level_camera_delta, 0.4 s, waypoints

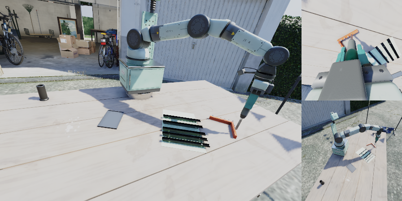R 497 267 558, -1 100 -1, -62 -1 -78, 34. Camera 451, 5 47 88, 99 -11 0

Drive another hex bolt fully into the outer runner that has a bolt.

R500458500500483499466
